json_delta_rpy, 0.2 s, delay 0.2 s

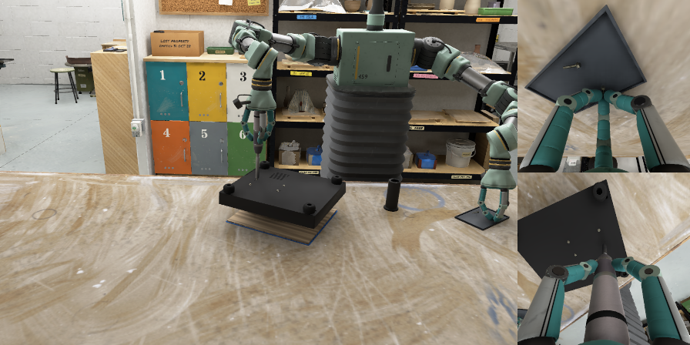R 544 -429 245, 2 -3 -100, -97 -24 -1, 23, tips 0 -18 146, 19 11 146, -17 9 146. L 586 314 19, 28 -1 -96, -46 88 -14, 3, tips 0 9 146, 9 -6 146, -8 -4 147. Base. Camera 1805 -383 641, -93 -3 -38, -4 100 1

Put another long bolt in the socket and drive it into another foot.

{"right": {"grip": 0.15}, "left": {"grip": 0.00, "thumb": {"thumb_x": 0.0, "thumb_y": 0.1, "thumb_z": -0.5}, "middle": {"middle_x": 0.0, "middle_y": -0.1, "middle_z": -1.6}}}
